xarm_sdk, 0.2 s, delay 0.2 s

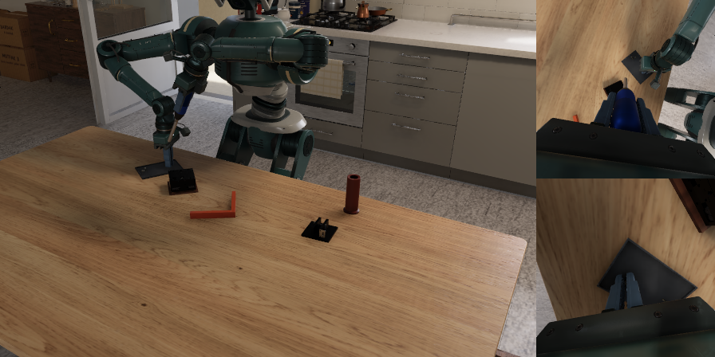R 323 -153 776, 0 0 -100, 95 31 0, 6. L 417 19 1047, 0 -47 -88, -99 -14 8, 35. Base. Camera 1525 1064 1551, -74 -49 -45, -55 83 0
right.set_servo_cartesian([322.6, -153.3, 775.8, -179.9, 0.1, 108.1])
right.set_gripper_position(48)
left.set_servo_cartesian([417.5, 19.1, 1047.1, 175.0, -27.4, -79.8])
left.set_gripper_position(269)
base.move(0.0, 0.0, 0.0)

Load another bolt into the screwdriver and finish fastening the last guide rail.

right.set_servo_cartesian([322.6, -153.2, 775.8, -180.0, 0.0, 108.1])
right.set_gripper_position(164)
left.set_servo_cartesian([417.3, 19.3, 1048.1, 175.0, -27.4, -79.9])
left.set_gripper_position(0)
